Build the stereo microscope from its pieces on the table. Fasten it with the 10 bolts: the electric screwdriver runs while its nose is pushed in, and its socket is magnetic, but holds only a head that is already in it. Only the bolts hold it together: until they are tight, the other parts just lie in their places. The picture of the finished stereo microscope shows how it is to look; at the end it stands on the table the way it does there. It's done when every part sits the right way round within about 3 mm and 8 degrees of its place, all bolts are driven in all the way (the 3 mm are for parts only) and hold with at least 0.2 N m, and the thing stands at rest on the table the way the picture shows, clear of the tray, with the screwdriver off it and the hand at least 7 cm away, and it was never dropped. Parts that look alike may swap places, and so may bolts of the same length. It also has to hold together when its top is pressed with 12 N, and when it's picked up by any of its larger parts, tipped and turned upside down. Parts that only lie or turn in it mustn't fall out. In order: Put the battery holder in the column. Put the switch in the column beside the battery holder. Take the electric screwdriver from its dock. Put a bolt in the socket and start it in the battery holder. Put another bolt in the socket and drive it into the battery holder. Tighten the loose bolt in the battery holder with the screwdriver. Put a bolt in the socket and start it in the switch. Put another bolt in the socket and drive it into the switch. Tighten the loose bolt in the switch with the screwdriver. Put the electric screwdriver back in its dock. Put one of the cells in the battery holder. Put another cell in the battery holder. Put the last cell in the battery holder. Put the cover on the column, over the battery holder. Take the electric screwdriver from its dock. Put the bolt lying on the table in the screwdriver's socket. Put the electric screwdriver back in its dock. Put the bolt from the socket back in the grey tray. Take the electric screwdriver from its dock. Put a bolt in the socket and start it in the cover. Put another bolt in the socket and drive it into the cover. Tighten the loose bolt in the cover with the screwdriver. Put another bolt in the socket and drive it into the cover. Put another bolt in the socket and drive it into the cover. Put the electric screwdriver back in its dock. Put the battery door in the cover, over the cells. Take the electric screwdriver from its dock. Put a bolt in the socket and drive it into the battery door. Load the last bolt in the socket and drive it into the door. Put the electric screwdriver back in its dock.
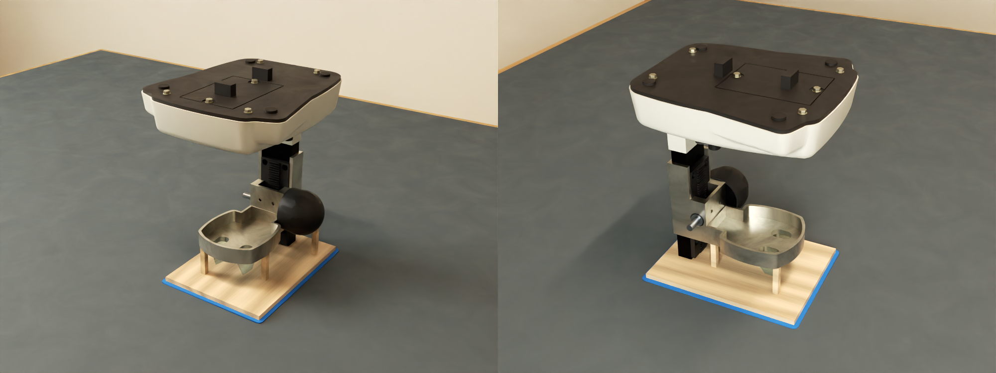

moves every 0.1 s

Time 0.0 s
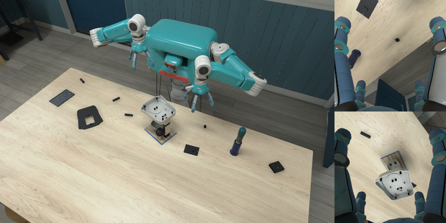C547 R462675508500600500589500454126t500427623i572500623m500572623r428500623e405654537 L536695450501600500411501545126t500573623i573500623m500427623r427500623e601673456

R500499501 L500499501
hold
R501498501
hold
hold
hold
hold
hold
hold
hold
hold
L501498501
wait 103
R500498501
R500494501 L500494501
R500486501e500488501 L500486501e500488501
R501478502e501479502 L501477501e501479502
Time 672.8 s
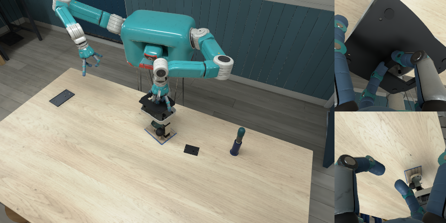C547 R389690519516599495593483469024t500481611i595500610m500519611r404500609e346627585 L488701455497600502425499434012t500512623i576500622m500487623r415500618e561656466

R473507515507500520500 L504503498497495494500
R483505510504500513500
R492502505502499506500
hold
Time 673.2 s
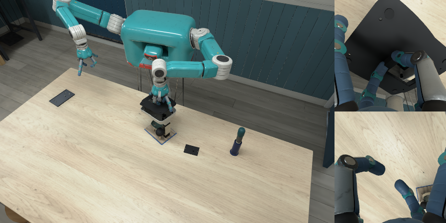C547 R382693523501600500595499469024t500481611i595500610m500519611r404500609e346627585 L488702455500600500426500432012t500512623i576500622m500487623r415500618e560655465

hold
hold
hold
hold
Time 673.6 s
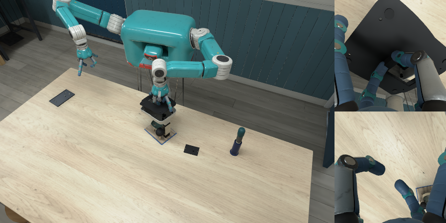C547 R382693523501600500595500469024t500481611i595500610m500519611r404500609e346627585 L488702455500600500426500432012t500512623i576500622m500487623r415500618e560655465

hold
hold
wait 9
L500500501
L500504502
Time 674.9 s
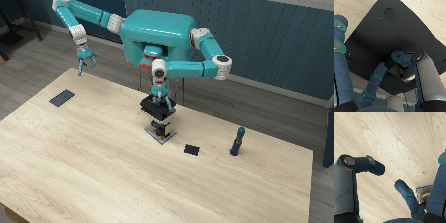C547 R382693523501600500595499469024t500481611i595500610m500519611r404500609e346627585 L488703455500600500426500432012t500512623i576500622m500487623r415500618e560655465

L500509502501500499500
L500513502
L500514502
L500511502
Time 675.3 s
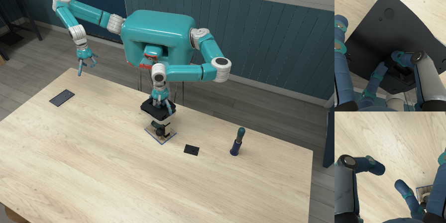C547 R382693522501600500595499469024t500481611i595500610m500519611r404500609e346627585 L488708455501600501426501432012t500512623i576500622m500487623r415500618e559658465

L500508501t500481487
L500507501
L501507501
L502505500
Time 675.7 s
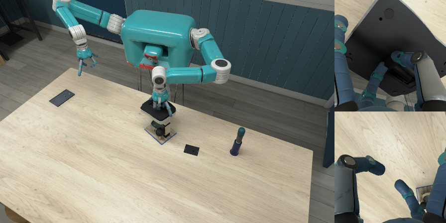C547 R382693522501600500595499469024t500481611i595500610m500519611r404500609e346627585 L488713456501600501426501432011t500511622i576500622m500486623r415500618e560661465

L501502499t500482488
hold
hold
L501498501
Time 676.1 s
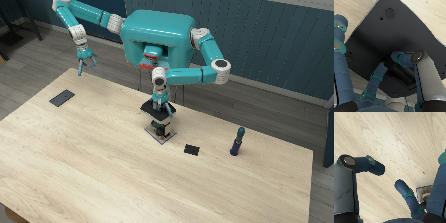C547 R382693523501600500595499469024t500481611i595500610m500519611r404500609e346627585 L488713455501600501426501432011t500511622i576500622m500486623r415500618e560661465

hold
hold
L500499501
L500500501
L500501501
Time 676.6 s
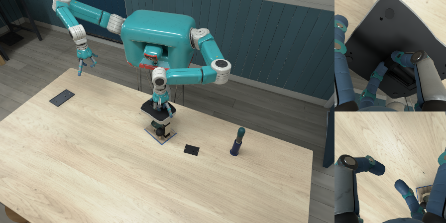C547 R382693523501600500595499469024t500481611i595500610m500519611r404500609e346627585 L488714455501600501426501432011t500511622i576500622m500486623r415500618e560661465

L500502501
L501502501m500525483
L500498501
Lm500523484
